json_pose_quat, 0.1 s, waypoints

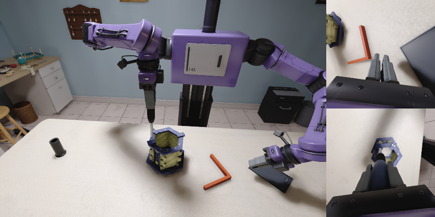R 431 -204 334, 0 3 -100, -100 -7 0, 34. L 434 220 76, -21 -56 -80, -5 82 -57, 9. Base. Camera 889 -95 620, -82 -12 -56, -15 99 1
{"right": {"position": [0.431, -0.204, 0.334], "rotation": [0.009, -0.732, 0.682, 0.010], "gripper": 0.034}, "left": {"position": [0.434, 0.220, 0.076], "rotation": [0.110, -0.009, -0.948, 0.298], "gripper": 0.009}, "base": [0.000, 0.000, 0.000]}

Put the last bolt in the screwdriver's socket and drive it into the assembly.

{"right": {"position": [0.432, -0.205, 0.331], "rotation": [0.003, -0.732, 0.682, 0.003], "gripper": 0.025}, "left": {"position": [0.439, 0.301, 0.056], "rotation": [-0.011, -0.205, -0.965, 0.166], "gripper": 0.010}}
